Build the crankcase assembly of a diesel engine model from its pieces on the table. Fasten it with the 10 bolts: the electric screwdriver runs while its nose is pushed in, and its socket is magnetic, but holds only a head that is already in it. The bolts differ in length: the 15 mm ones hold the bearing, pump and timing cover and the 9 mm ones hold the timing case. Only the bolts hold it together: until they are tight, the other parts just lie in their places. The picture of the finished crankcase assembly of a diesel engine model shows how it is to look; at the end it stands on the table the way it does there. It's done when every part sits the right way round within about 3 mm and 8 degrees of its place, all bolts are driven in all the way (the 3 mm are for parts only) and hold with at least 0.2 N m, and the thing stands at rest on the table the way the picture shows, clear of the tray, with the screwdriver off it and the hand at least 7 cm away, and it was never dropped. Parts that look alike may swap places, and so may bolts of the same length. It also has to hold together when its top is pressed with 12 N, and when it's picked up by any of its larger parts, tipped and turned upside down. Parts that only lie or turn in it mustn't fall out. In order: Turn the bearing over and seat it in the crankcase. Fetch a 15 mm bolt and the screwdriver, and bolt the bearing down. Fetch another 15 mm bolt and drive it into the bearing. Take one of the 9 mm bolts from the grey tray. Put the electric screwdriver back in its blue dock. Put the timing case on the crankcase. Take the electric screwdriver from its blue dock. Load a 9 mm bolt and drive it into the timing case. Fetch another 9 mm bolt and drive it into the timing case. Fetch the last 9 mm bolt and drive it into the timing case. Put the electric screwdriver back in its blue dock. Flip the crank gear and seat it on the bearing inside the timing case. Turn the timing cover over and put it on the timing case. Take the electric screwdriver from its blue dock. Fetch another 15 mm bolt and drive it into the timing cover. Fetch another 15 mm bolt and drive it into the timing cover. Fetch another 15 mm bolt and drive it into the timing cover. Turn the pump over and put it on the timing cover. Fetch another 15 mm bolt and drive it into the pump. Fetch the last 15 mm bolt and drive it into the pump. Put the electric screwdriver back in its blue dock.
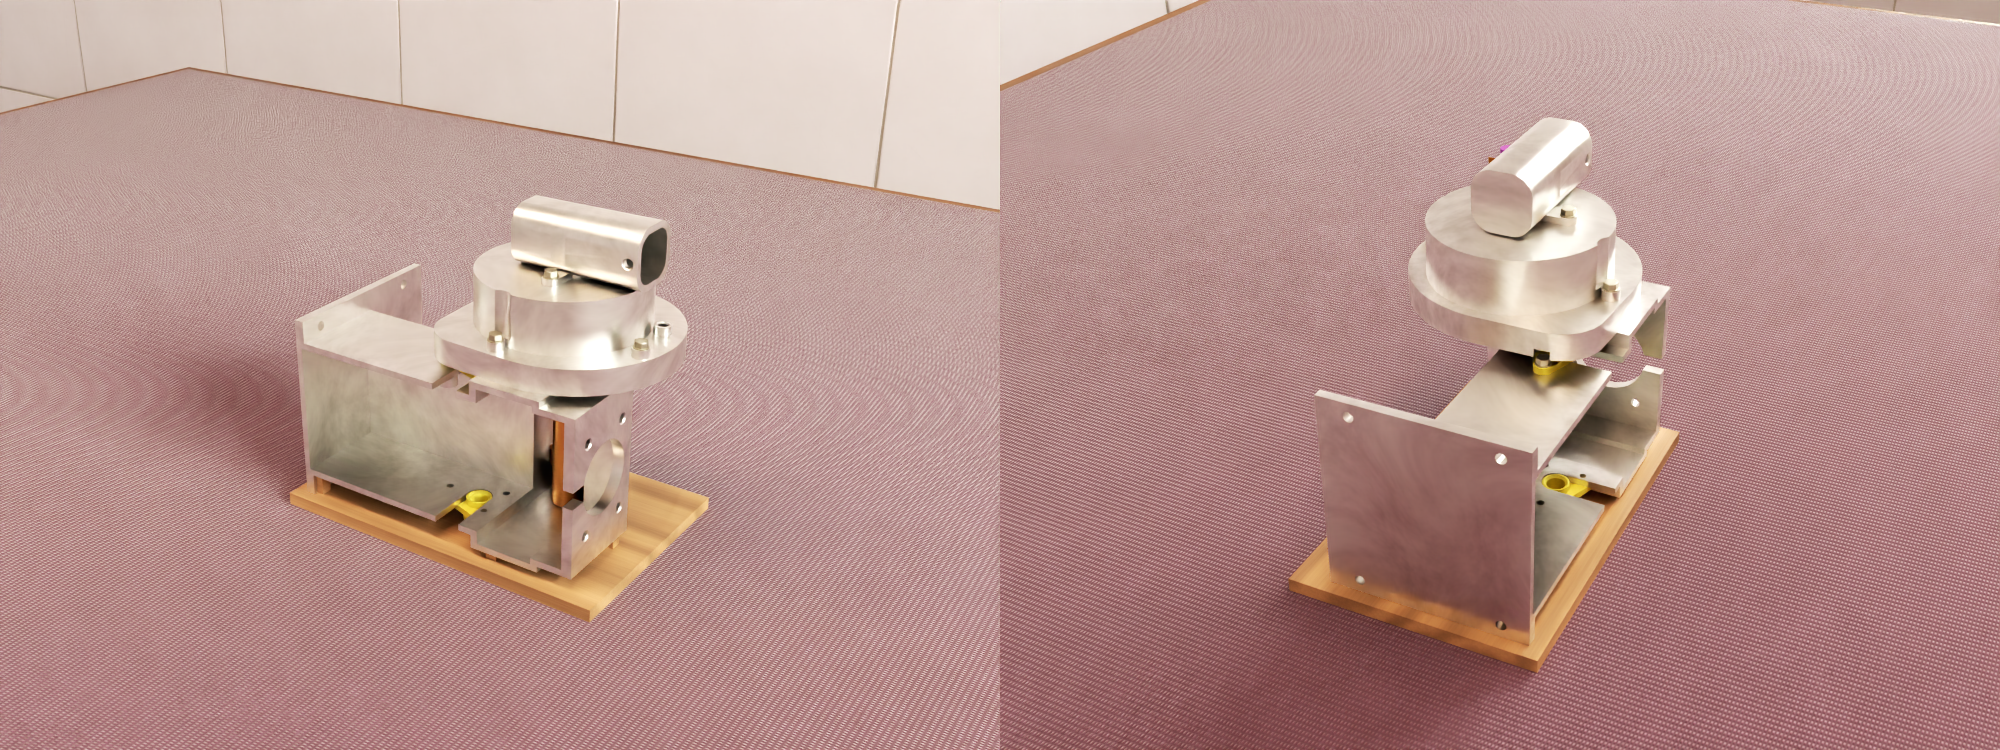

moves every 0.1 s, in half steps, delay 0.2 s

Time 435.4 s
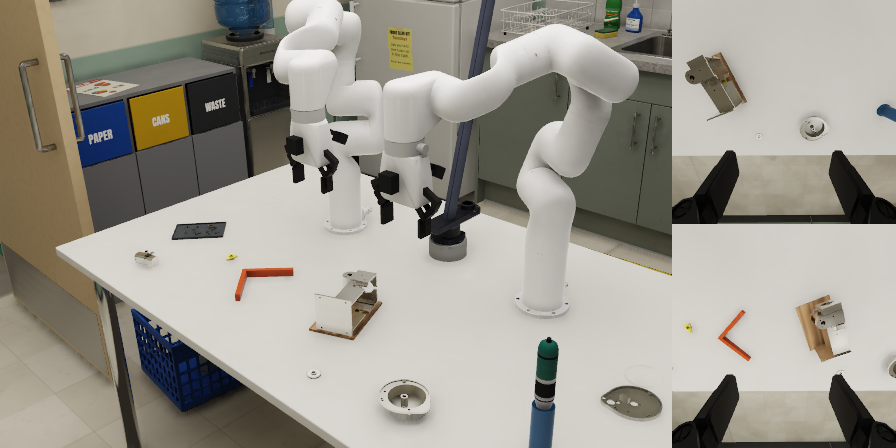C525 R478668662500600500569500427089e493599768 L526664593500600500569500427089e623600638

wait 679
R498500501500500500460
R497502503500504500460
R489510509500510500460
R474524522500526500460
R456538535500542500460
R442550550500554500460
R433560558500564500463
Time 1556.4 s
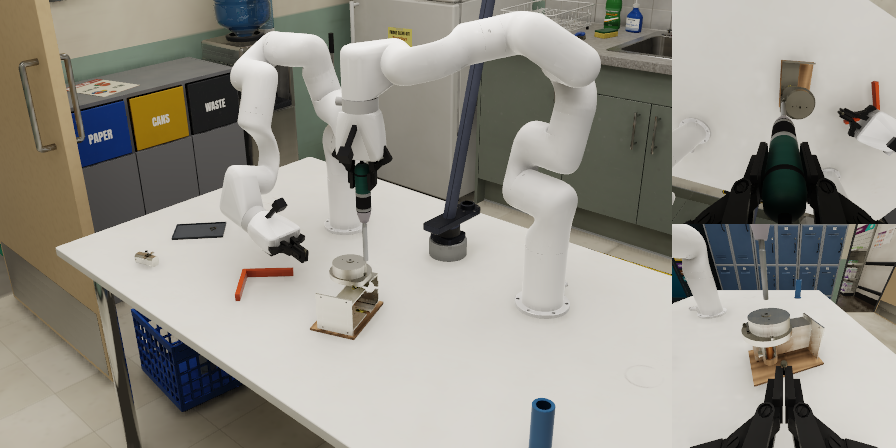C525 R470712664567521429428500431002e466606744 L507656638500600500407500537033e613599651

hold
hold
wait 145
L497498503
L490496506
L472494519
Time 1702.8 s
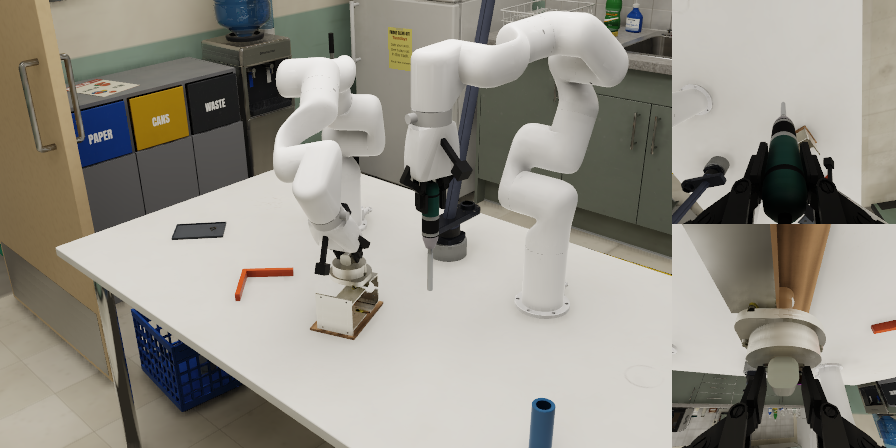C525 R498702645526582552410500544036e489617712 L538650592499600498413499451033e622601657

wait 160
R499498498
R496492495
R492480488
R488468484501500502488
R480458489500502503500
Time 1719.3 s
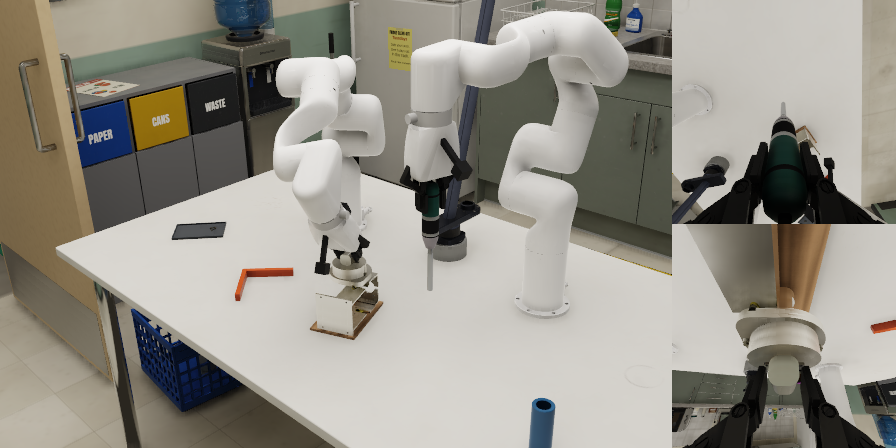C525 R497700644526582551410500544036e488618712 L538650592499600498413499451033e622601657

R470454502500506506500
R454456529498514510500
R446464554499518514500
R436474573499522517500
R433480584497524518500
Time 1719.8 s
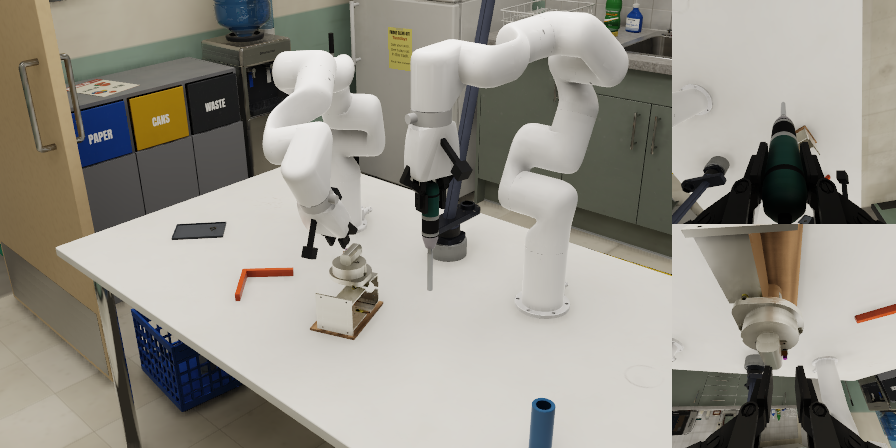C525 R488690648524584549414495551024e488612718 L538650592499600498413499451033e622601657

R430486587496524517500
R430496587496524517500
R431500586496524517500
R432498583496524517500
R431498589497524515500
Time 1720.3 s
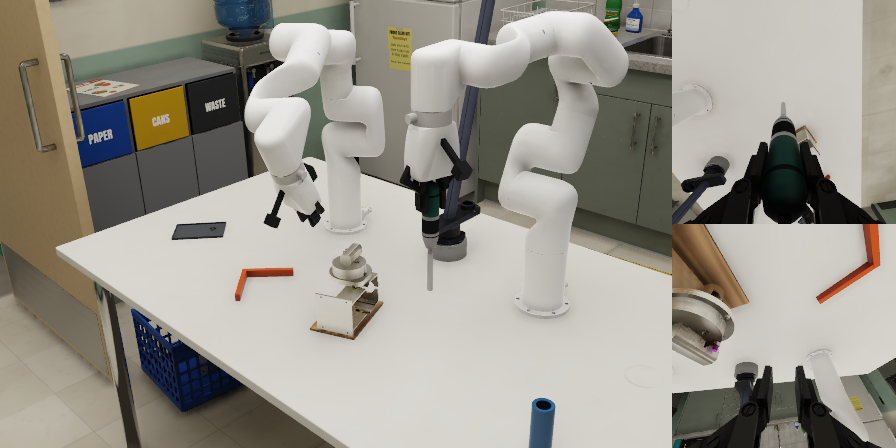C525 R472687668521588542428485567024e489601741 L538650592500600499413499451033e622601657

R431500589496524514500
R431498586495524515500
R431500586495524515500
R433500584495526515500
R431500586496526514500
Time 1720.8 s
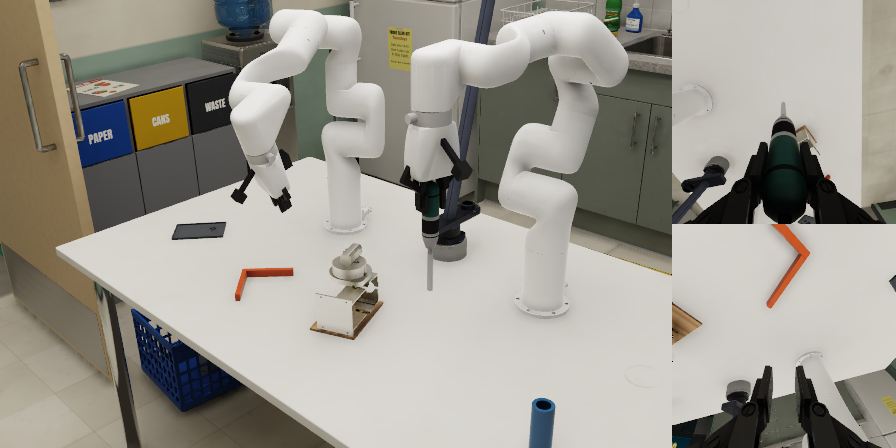C525 R452687693517593533449479583024e493598760 L538650592499600499413499451033e622601657

R430498587496526514500
R430498584495526512500
R430498587495526512500
R431500586495526512500
R431500589495526512500e516508534
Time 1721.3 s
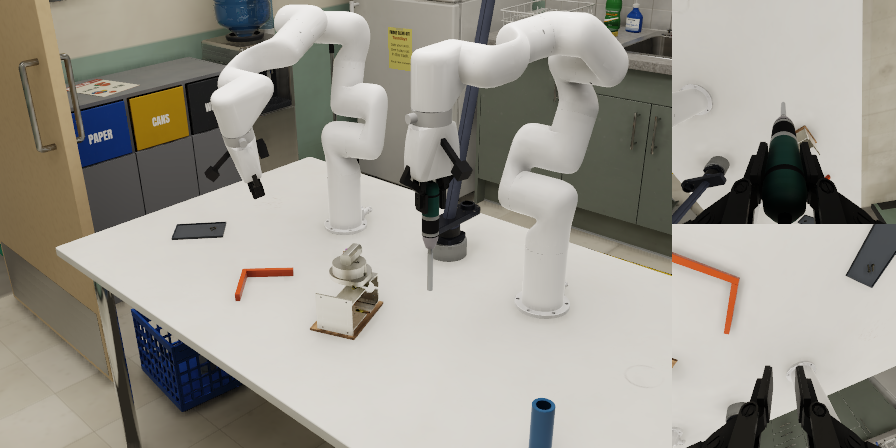C525 R436687713514596526470479593024e498599773 L538650592499600498413499451033e622601657

R433500587494526511500
R431500586494526511500
R430500584494526511500
R429504586494526511500
R433512582494528511500
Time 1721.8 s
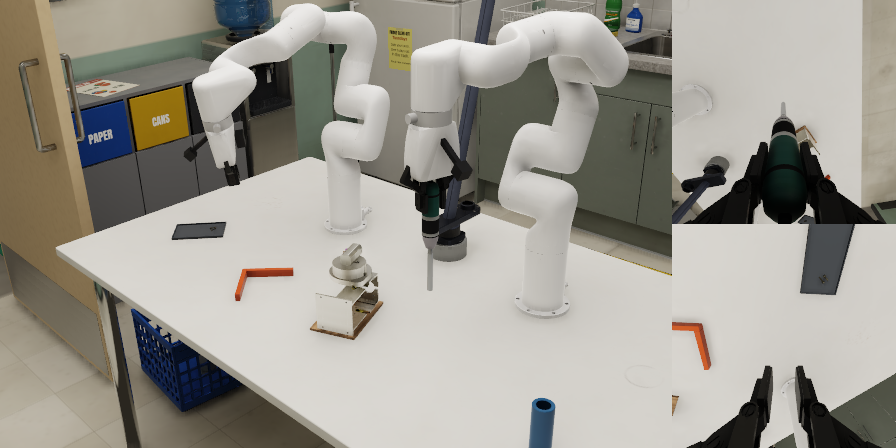C525 R419687736510598518495483598024e501600778 L538650592499600498413499451033e622601657

R444534570494528508500
R453558559494528508500
R464580544494526508500
R470592536492526509500
R475600532491526508500
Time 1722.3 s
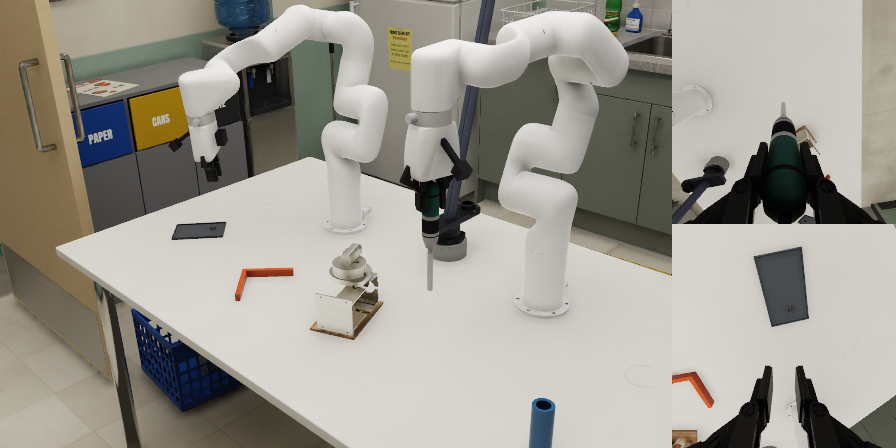C525 R404696755506599510521489597024e496599773 L538650592499600498413499451033e622601657

R475600532491526508500
R475600529491526508500
R477592525492522507500
R483572520495516507500
R491552511498510504500
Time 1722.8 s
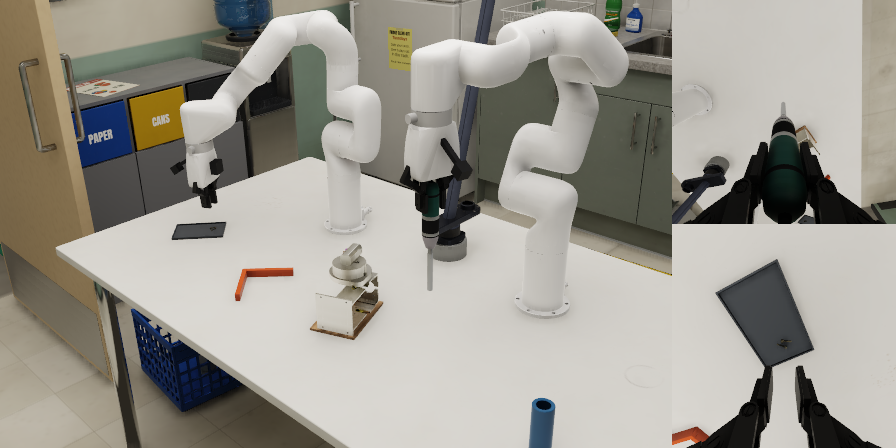C525 R397721764502600501544498590024e479600759 L538650592499600498413499451033e622601657

R495528504
R500512497
hold
R502502499
R499500498
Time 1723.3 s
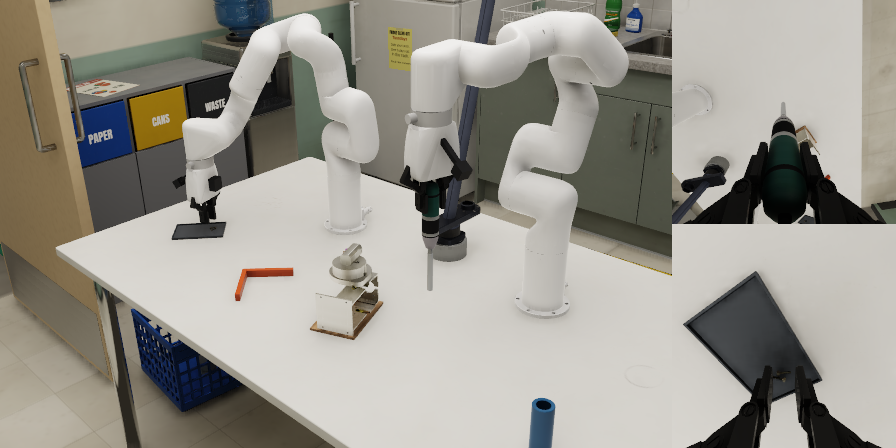C525 R395730766501600500550500587024e473602754 L538650592499600498413499451033e622601657

hold
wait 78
R500504500498502501500
R500508500
R503516500500504500500
R502520499500504500500
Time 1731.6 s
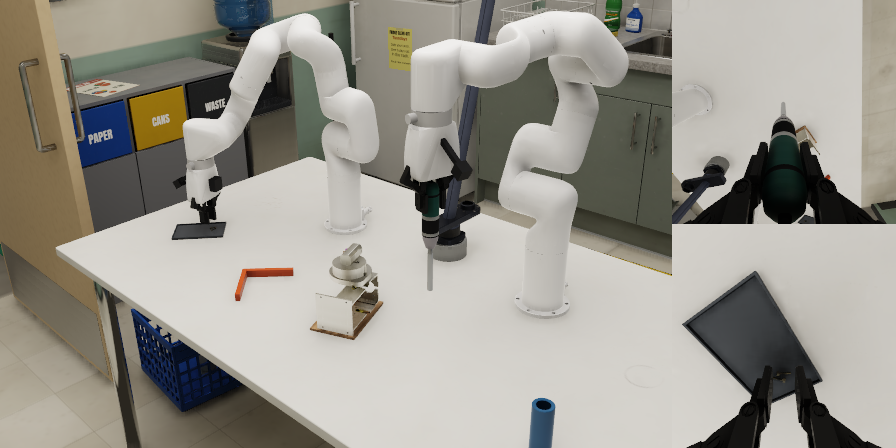C525 R395731766500600499550501587024e473602754 L538650592499600498413499451033e622601657

R502520499500504500500
R500514500
R500510500
R502508499
R502506499
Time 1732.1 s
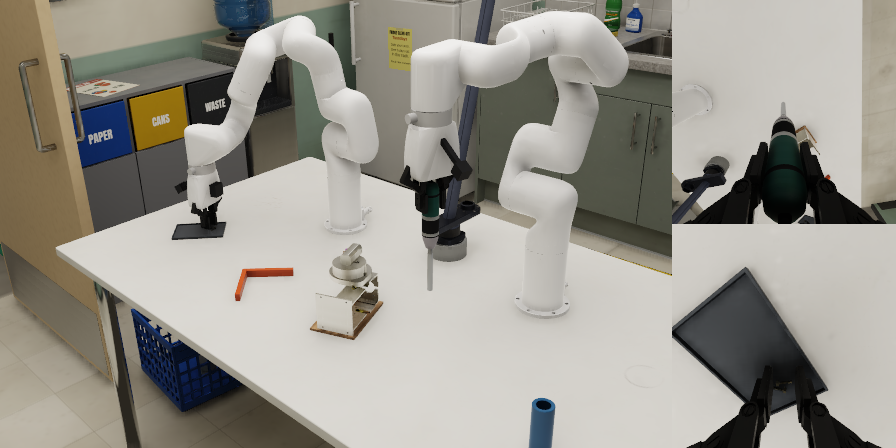C525 R395735766500600500552500585024e469604751 L538650592499600498413499451033e622601657

R500504500
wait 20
R500502500500500500490
R500502500500500500490
R500502500500500500476
R499498498
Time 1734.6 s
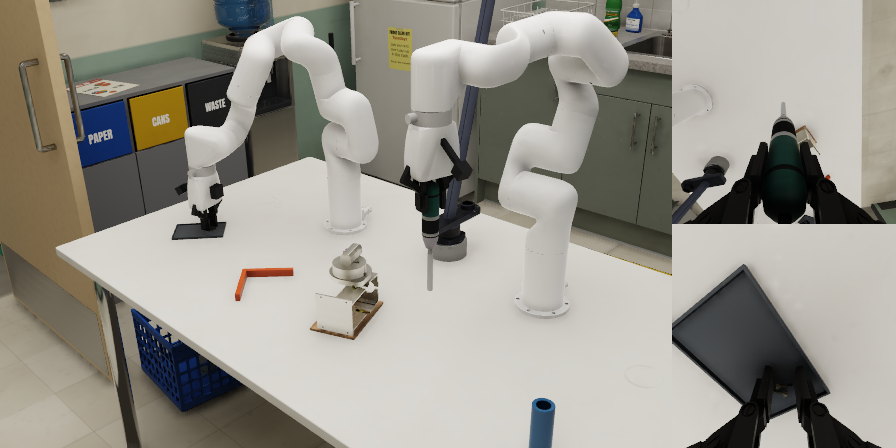C525 R395736766500600500552500585021e469604751 L538650592499600498413499451033e622601657

R500502500
hold
hold
hold
hold
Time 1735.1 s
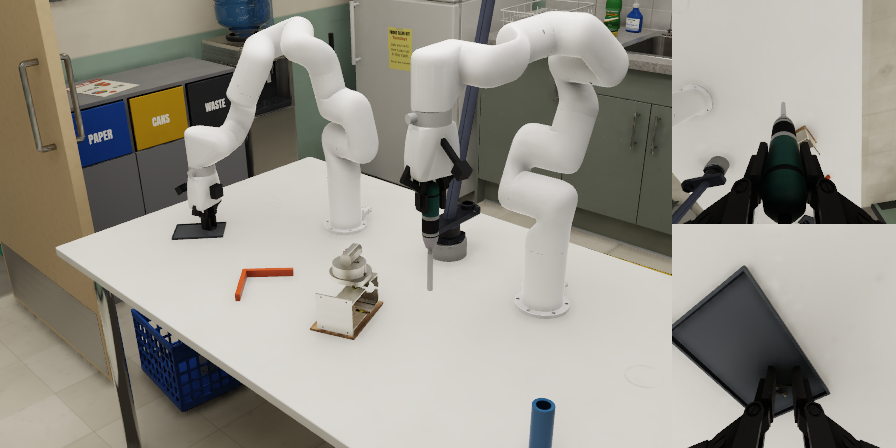C525 R395736766500600500552500585017e469604751 L538650592499600498413499451033e622601657

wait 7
R500498500
R499492498
R492484497
R482484494
R472494492
R474506491
R485512495
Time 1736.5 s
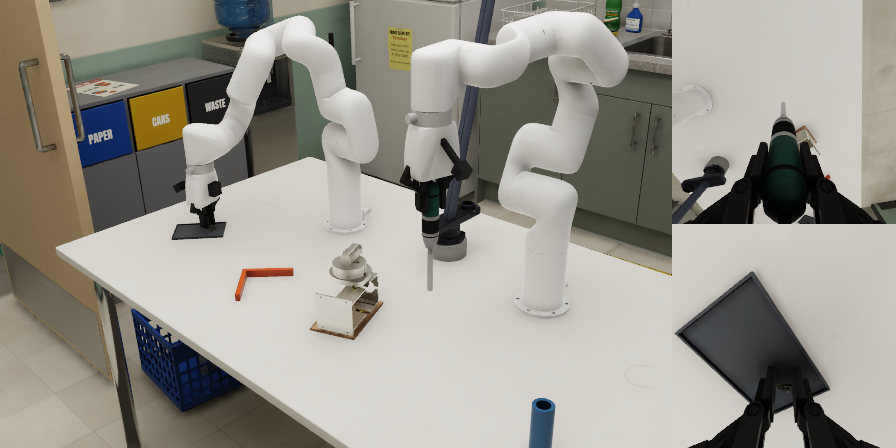C525 R393733765500600500552500585017e469604751 L538650592499600498413499451033e622601657

R494512500
hold
R499504498
hold
hold
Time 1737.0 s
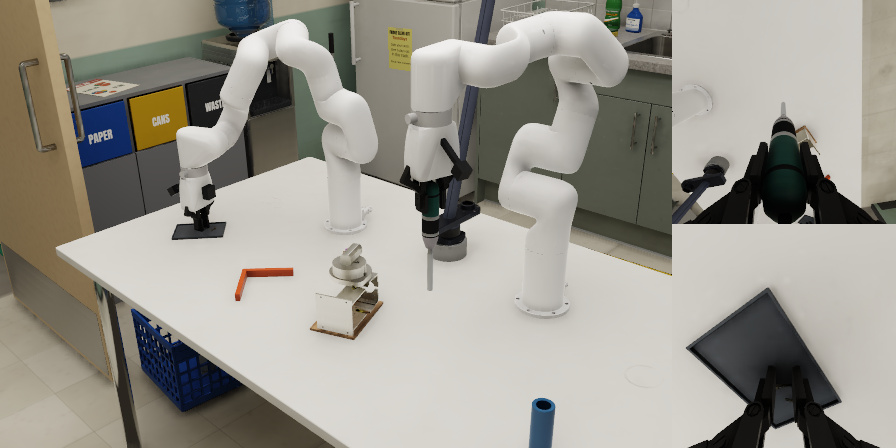C525 R390735764500600500552500585017e466606749 L538650592499600498413499451033e622601657

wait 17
R500500500500500500514
R500500500500500500507
hold
hold
hold
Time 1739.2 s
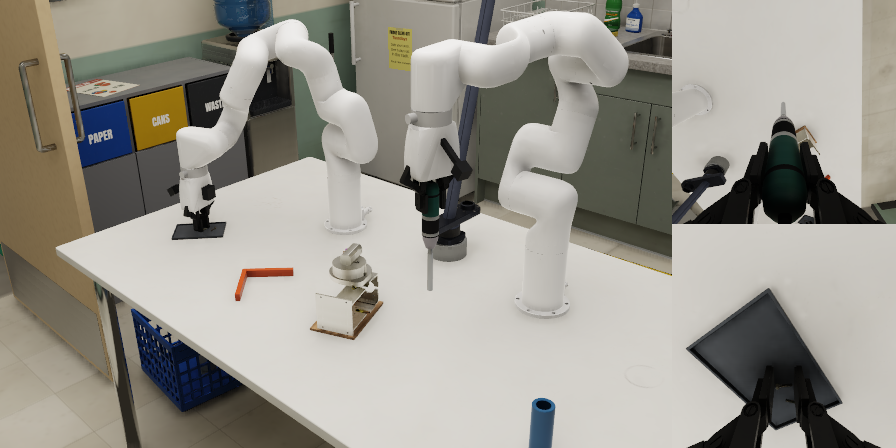C525 R390736764500600500552500585024e466606749 L538650592499600498413499451033e622601657

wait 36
R501498502
R501492502500498500500
R503482500500492500500
R502472499500482500485
R503472500500456500500
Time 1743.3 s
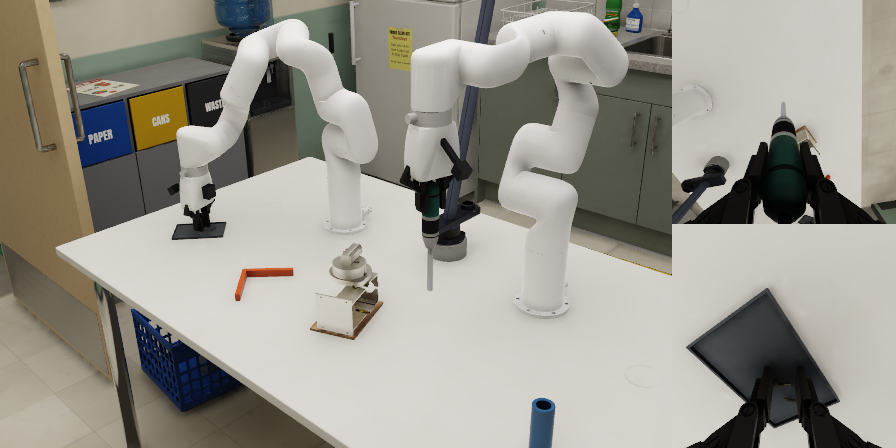C525 R390733764500600500549500587024e467605750 L538650592500600498413499451033e622601657

R504478502502430499500
R507486502500412497500
R508490501500400497500
R508492503500396497500
R508494501502396496500
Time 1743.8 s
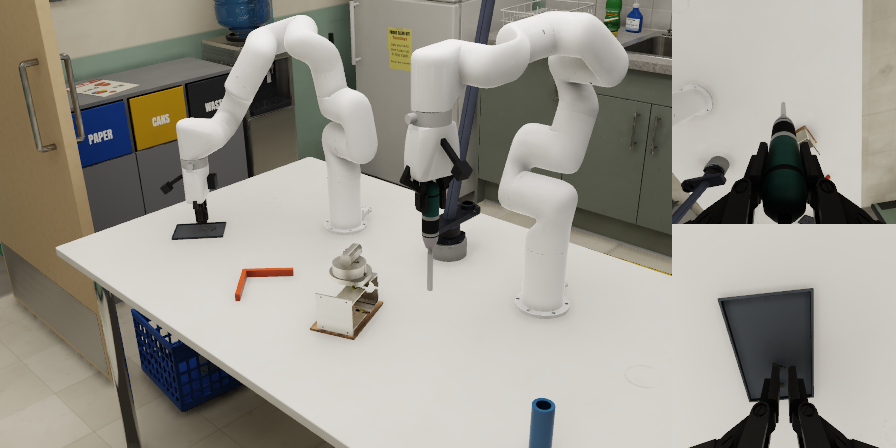C525 R392728765501600501479500598009e472602754 L538650592499600498413499451033e622601657

R507498502500402497500
R507502502500412497500
R505508503500438497500
R503512500499462498500
R503512500500482500500
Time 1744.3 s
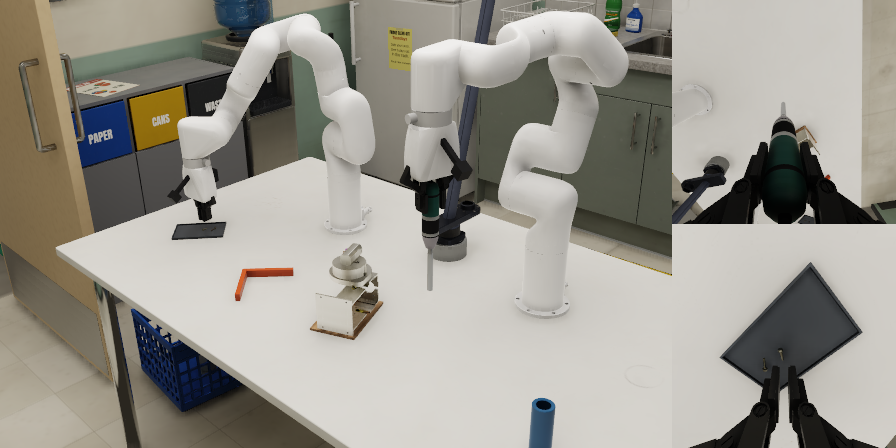C525 R393728765502600503420500560009e473602756 L538650592499600498413499451033e622601657

R502506499500494500500
hold
hold
hold
hold
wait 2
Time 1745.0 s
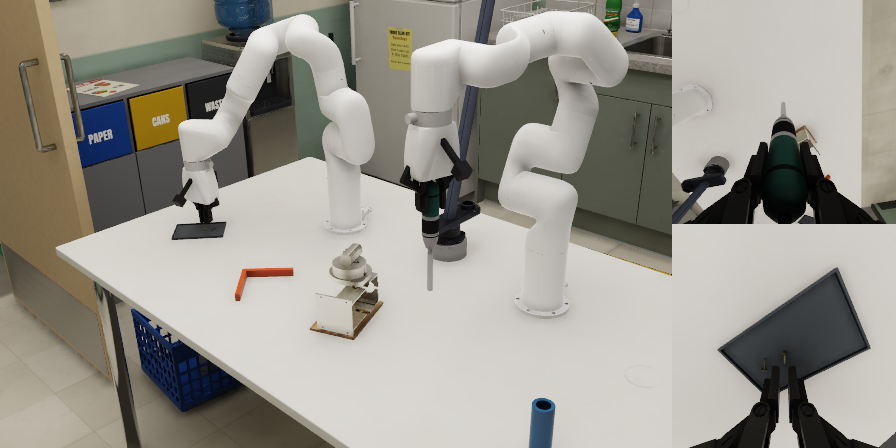C525 R394730765502600503416501554009e472602756 L538650592499600498413499451033e622601657

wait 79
R500502500
R498506501
R498512501
R501518502
R501520502
R501518502
R500514500
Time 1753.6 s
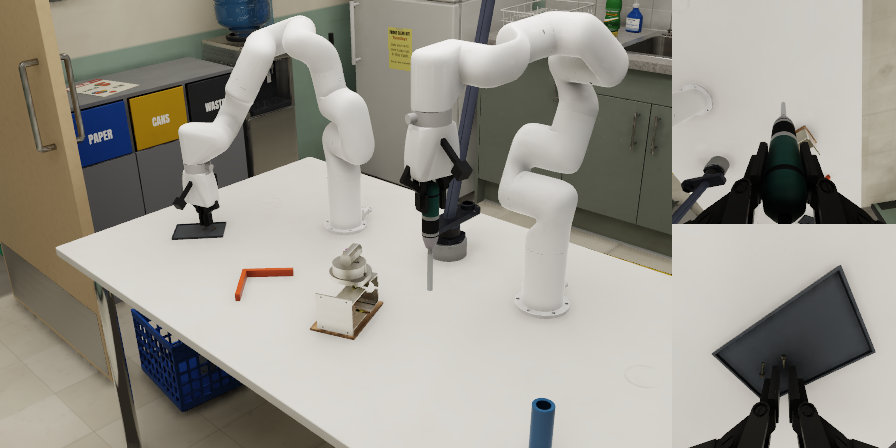C525 R394733765502600503416501554009e469603755 L538650592499600498413499451033e622601657

R502510499
R500506500
R500504500
hold
hold
hold
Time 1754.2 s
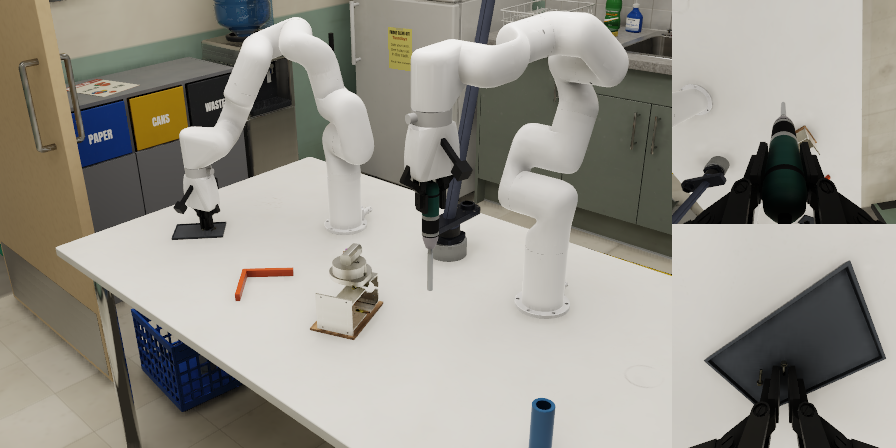C525 R394735765502600502416500554009e468604754 L538650592499600498413499451033e622601657

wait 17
R500504500500500500495
hold
hold
R502498499
hold
R500502500
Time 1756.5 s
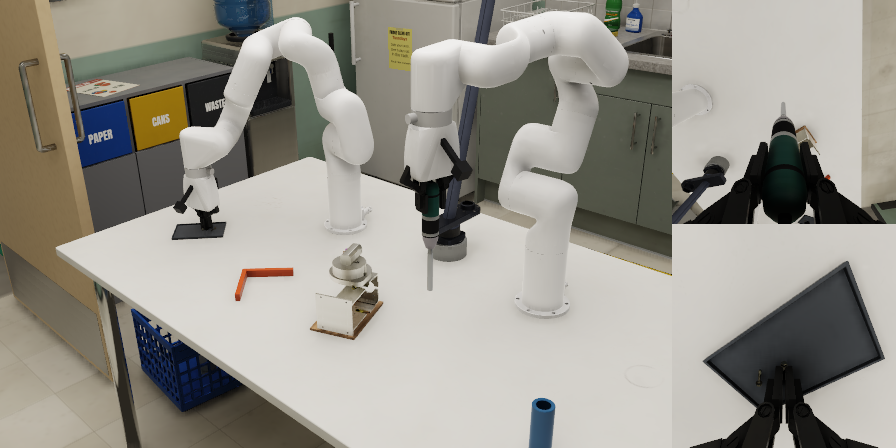C525 R393736765502600502416500554002e468604754 L538650592499600498413499451033e622601657

hold
hold
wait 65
R500498500 L498496504
R503492497502498499500 L488496513500502500500
R506478492499496498500 L471496530500506500500
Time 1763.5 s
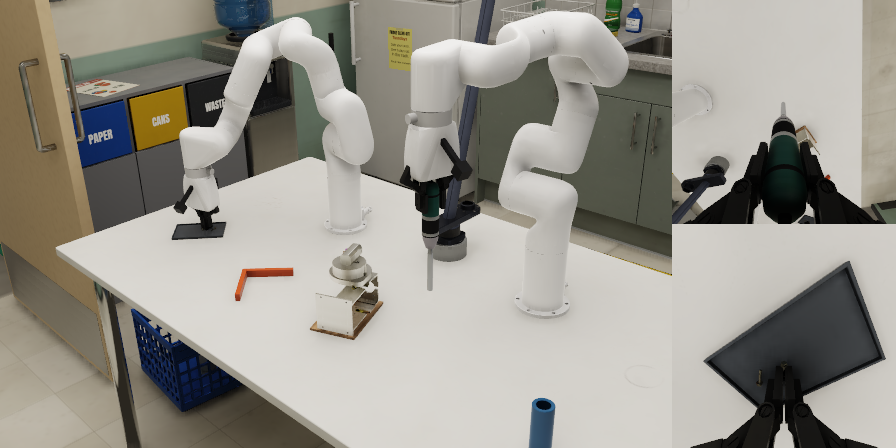C525 R394736765502600502416501554002e467604754 L538650592500600499413499450033e622601657

R516468478493492495500 L452498549500510500500
R534468457485484489500 L440500565500514500500
R550474433479474481500 L431498573500516500500
R558476418472470479500 L425498578500518500500
R563480411468468478500 L426498577500518500500
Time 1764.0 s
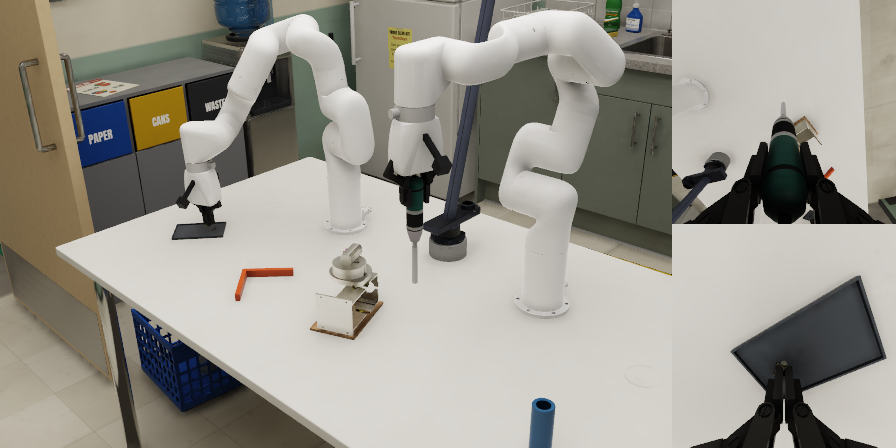C525 R399730759508600496411509545002e475601757 L528650603499600499409499458033e619600655

R569482409465466478500 L426498577500518500500
R569482406463466479500 L425498578500516500500
R566482408462468483500 L428498576501516502500
R565482410460470484500 L428498576501516502500
R568482410459470486500 L426500577500518500500
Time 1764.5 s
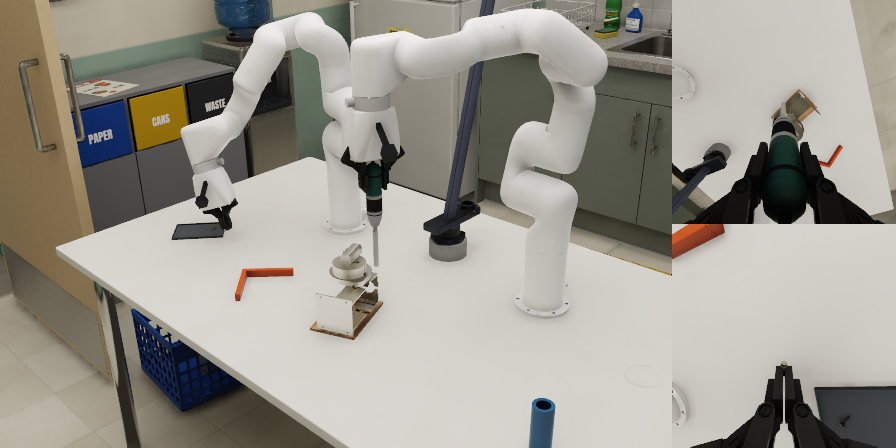C525 R417724733531591471406534508002e479600758 L507650626500600499404499474033e610599649

R568480410457472487500 L425498578500518500500
R569480409457474487500 L423500577500518500500
R568480410455474488500 L423500577501516502500
R569484411452476491500 L428504578501516502500
R569482409451478492500 L429504574500516503500
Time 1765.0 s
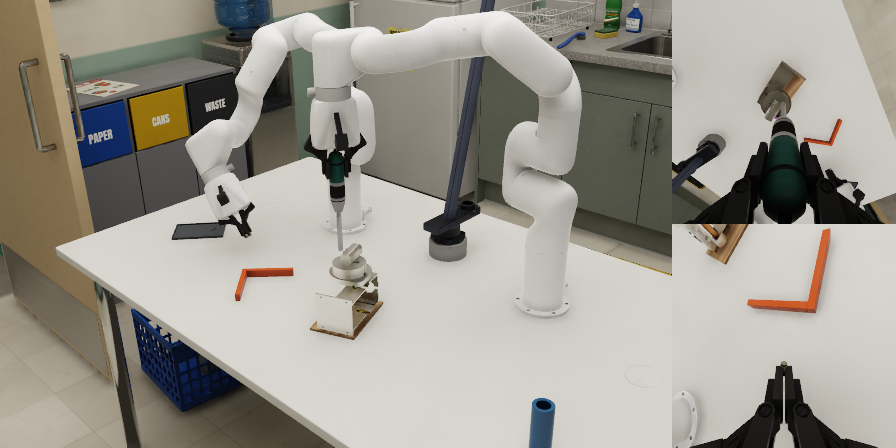C525 R434719710549572451413540471002e479600756 L487650646500600499401500489033e593600641

R569482411452480494500 L437512565500516500500
R567480413451482495500 L448516550500512500500
R567480413451486495500 L468520530
R566480411449488496500 L486516517
R567480413449488496500 L495508507500502503500
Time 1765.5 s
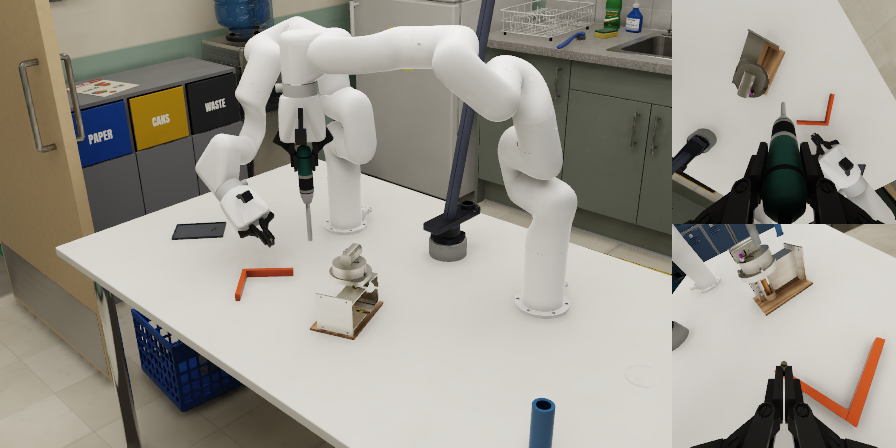C525 R450715689561548437422526443002e474602750 L473653660500600499400500500033e575607637

R561484421455492497500e476518457
R558490429463494497500
R545498445476498500500
R531502463487500500500
R525504473
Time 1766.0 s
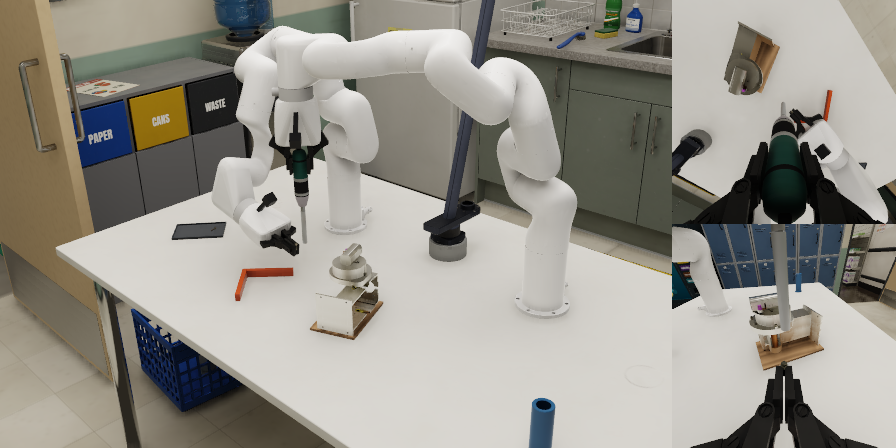C525 R467711668568521430428502431002e469606741 L472655662499600499400499501033e575606638

R508504488
hold
R499500498500502500500 L500498500
R500500500
hold
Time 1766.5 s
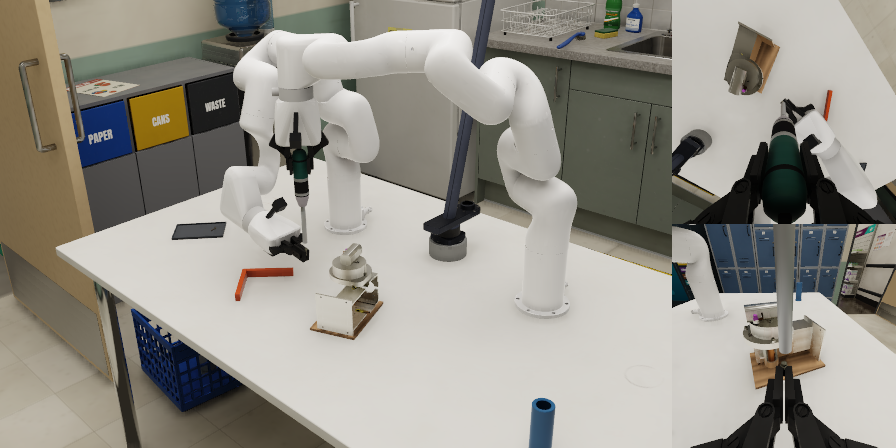C525 R470711664568519429428501431002e469607739 L472655662499600499400499501033e575606638

hold
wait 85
R500498500 L500498500500496500500
R500494500499500498500 L500498500500492500500
R499488498 L500498500500488500500
R499484498499500498500 L500498500500484500500
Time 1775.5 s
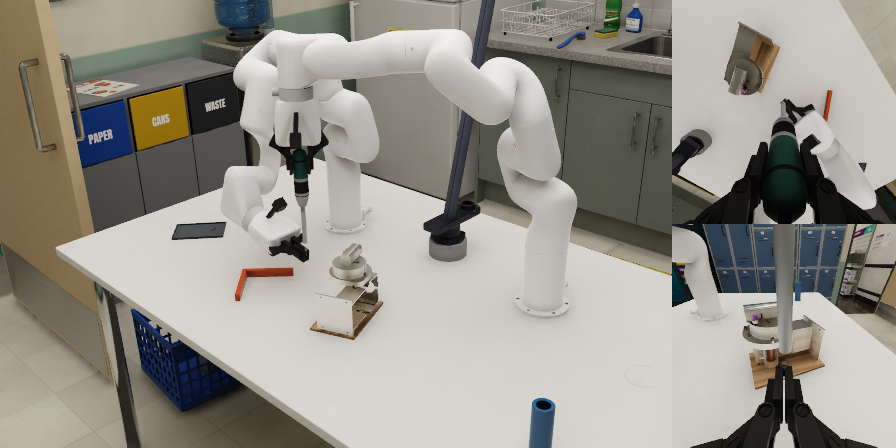C525 R470711664568519429428501431002e469606739 L472655662499600499400499499033e575606638

R500482500 L500498500500482500500
R501486502 L500498500500482500500
R500490500 L499496498500486500500
R500494500 L500496500500494500500
R499496498 L502498499500518500500
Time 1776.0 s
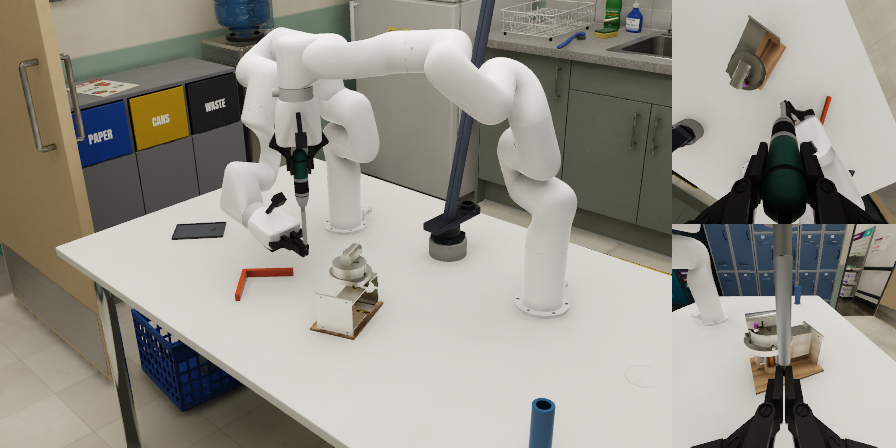C525 R470707664568518429427501431002e471605741 L472655662499600499401499485033e575606638

L502500499500542500500
R500498497497500500500 L500500500500554500500
L500500500500550500500
L500500500500520500500
R501498502 L500500500500482500500
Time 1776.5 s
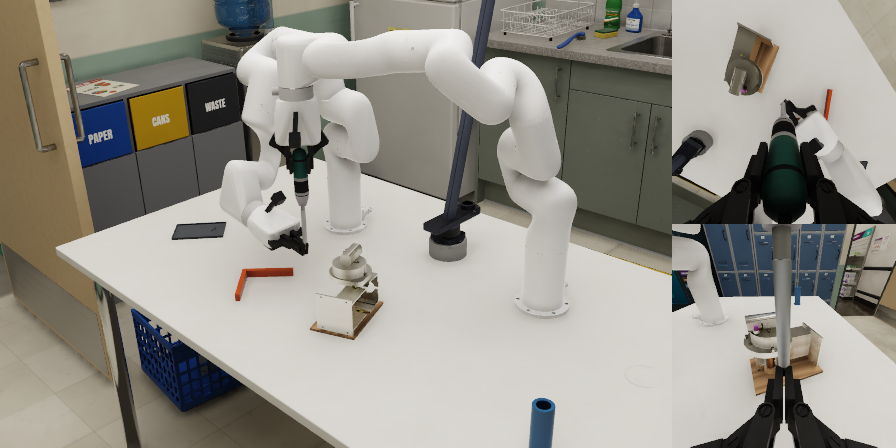C525 R470707664568517429427500431002e471605741 L472655662499600499401499516033e575606637

R500498503 L500500500500456500500
R498498501 L500500500500448500500
L499500498500464500500
R497498497 L500502500500490500500
L500502500499514498500
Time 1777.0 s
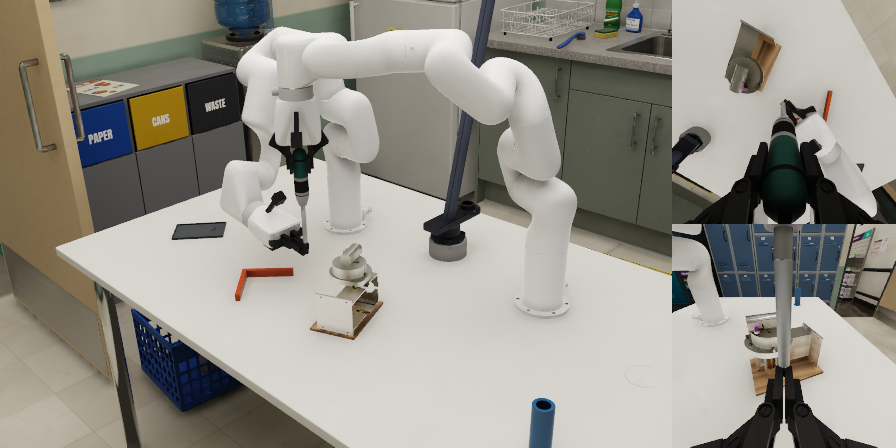C525 R470707664568517429427500431002e471605741 L472655662499600499401499488033e575606638

R502498499 L501500502499526498500
L501502502500526500500
R501498502 L502502499500522500500
L500502500500514500500
hold
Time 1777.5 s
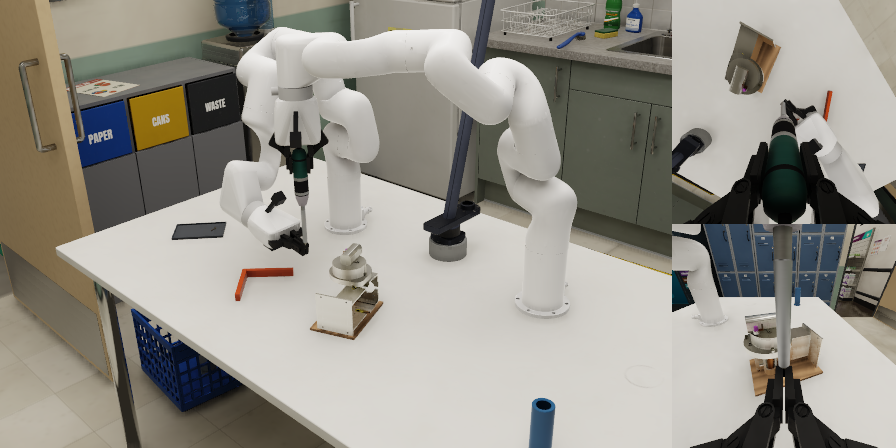C525 R470707664568517429427500431002e471605741 L472655662499600499400499506033e575606638

hold
hold
hold
hold
hold
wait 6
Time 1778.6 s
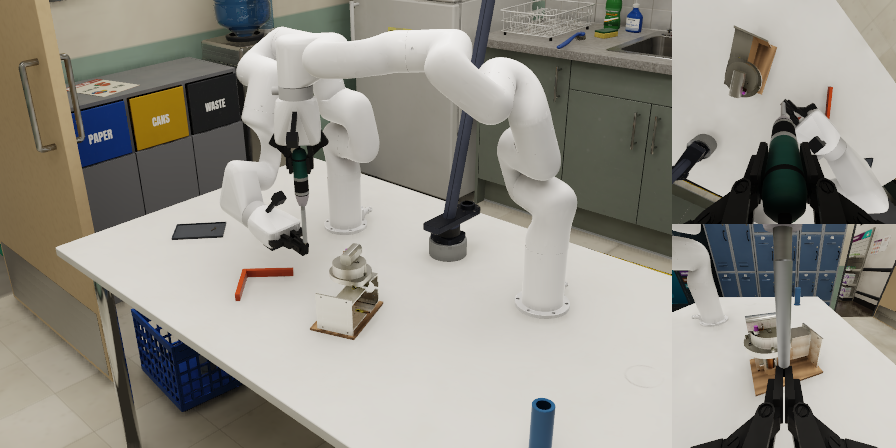C525 R470707664568517429427500431002e472605741 L472655662499600499400499508033e575606638

hold
hold
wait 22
R498500501
R498502501
R498504501
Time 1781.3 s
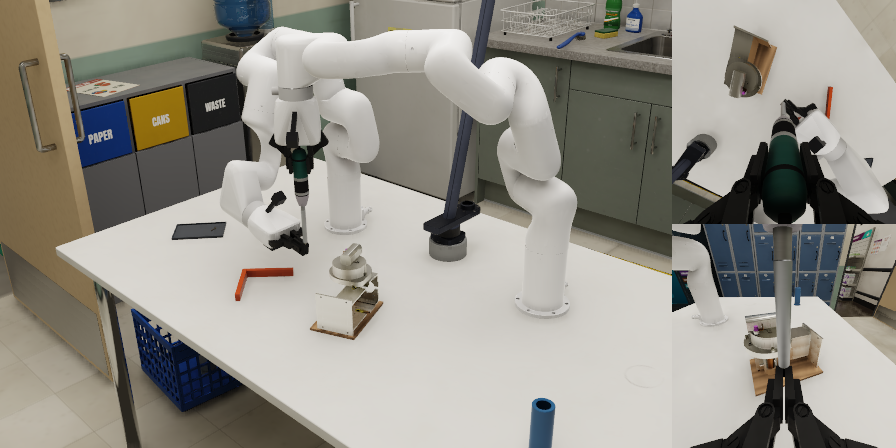C525 R470707664568517429428500431002e471605741 L472655662499600499400499508033e575606638

hold
hold
R501498502 L500496500500496500500
R498498501 L500496500500490500500
L500498500500478500500
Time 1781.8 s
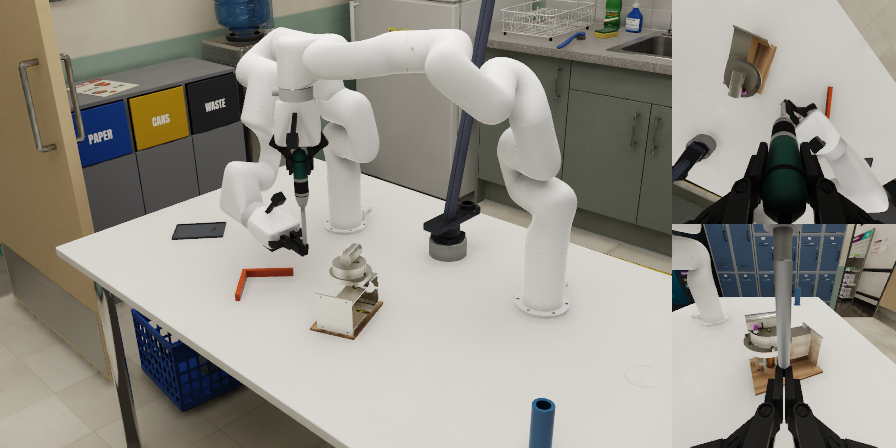C525 R470707664568517429427500431002e471605741 L472655662499600499400499507033e576606638

R499498498 L500498500500464500500
L502498499499456498500
R502498499 L500498500499456498500
L501500502499486498500
L502500499500526500500
